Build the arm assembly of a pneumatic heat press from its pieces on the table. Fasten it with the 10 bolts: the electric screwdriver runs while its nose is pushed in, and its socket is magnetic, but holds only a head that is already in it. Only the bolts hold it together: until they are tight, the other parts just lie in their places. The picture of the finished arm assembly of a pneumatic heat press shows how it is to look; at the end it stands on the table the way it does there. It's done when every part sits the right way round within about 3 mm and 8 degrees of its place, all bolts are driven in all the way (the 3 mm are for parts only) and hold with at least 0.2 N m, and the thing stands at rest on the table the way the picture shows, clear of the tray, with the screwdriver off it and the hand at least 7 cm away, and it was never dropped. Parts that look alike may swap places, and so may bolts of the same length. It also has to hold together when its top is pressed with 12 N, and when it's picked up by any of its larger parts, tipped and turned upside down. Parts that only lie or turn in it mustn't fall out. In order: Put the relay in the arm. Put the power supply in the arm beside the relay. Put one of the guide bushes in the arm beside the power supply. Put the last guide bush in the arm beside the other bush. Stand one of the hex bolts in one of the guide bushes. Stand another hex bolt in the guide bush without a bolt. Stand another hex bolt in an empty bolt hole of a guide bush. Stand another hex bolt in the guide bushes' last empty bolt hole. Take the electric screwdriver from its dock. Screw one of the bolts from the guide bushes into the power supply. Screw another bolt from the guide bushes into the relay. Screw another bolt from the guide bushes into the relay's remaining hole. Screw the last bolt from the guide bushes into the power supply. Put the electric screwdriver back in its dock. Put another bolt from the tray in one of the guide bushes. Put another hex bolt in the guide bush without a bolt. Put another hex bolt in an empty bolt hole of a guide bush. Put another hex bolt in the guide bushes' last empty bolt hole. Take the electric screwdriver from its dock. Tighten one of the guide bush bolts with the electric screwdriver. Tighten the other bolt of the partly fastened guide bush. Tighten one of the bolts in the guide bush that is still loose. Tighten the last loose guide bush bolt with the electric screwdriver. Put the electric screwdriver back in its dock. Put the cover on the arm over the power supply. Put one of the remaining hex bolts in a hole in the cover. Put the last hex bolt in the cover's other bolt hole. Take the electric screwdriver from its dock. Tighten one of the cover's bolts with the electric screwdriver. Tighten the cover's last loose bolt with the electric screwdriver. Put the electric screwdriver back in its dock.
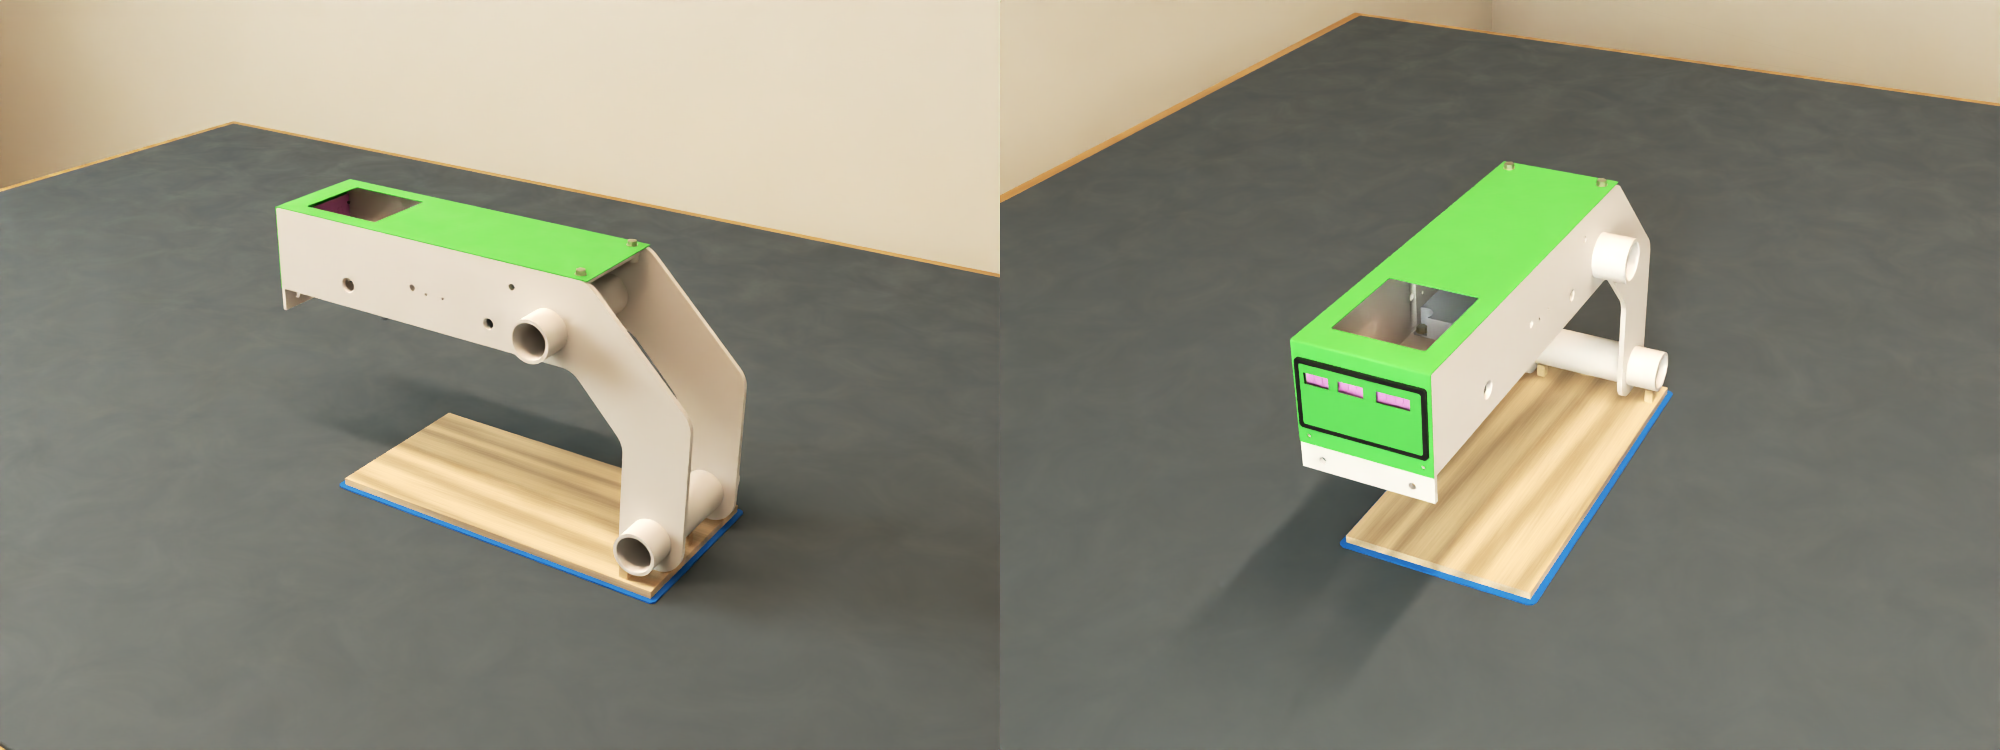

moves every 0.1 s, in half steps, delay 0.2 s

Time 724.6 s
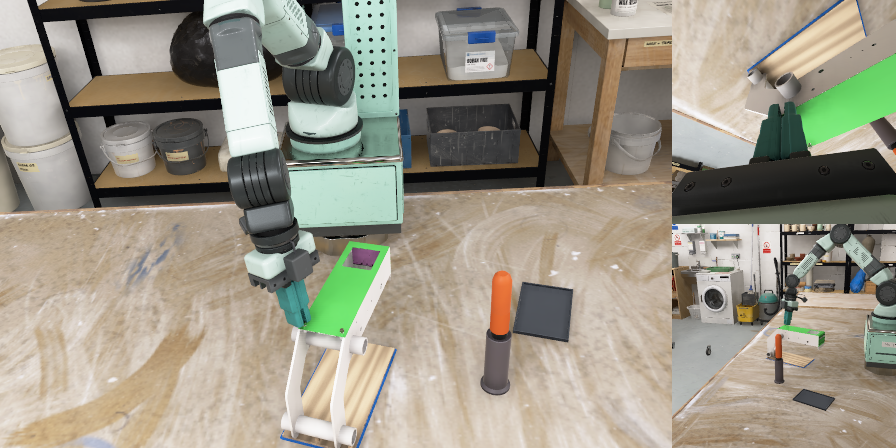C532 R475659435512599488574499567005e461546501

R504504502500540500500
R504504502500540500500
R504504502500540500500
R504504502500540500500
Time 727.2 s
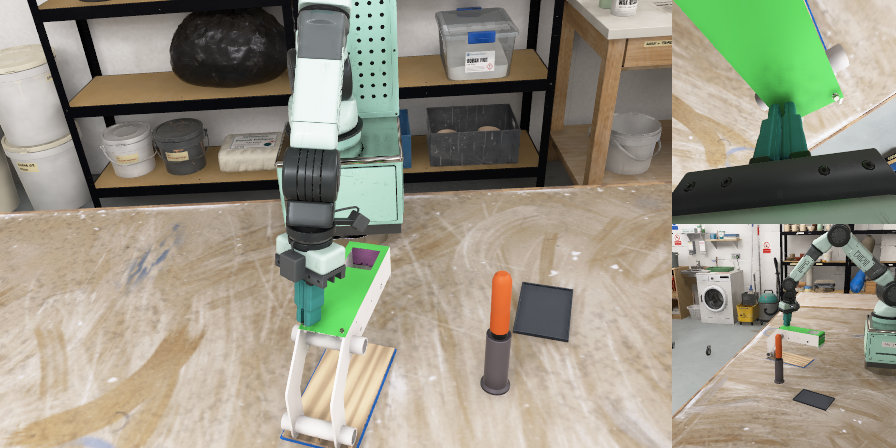C532 R478659435488599488570500429005e496545499

R502504498500540500500
R502504498500540500500
R502506498500540500500
R502504498500540500500
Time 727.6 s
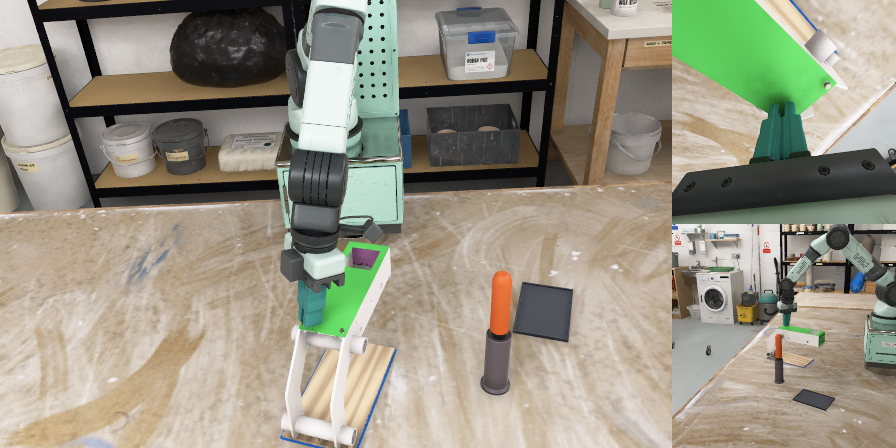C532 R479659434485599492546500411005e501547498

R502504498500540500500
R500506498500540500500
R500504498500540500500
R500504498500540500500
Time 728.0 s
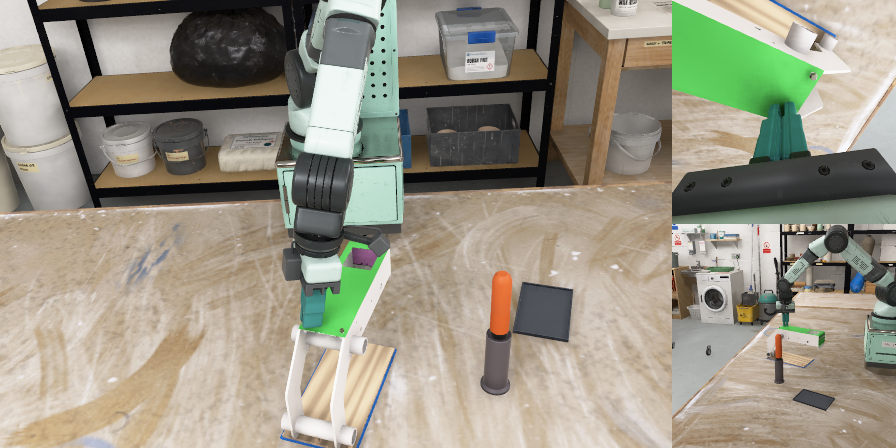C532 R479659433483599497518500402005e506550496

R500504498500540500500
R500504498500540500500
R500504498500540500500
R500506496500542500500
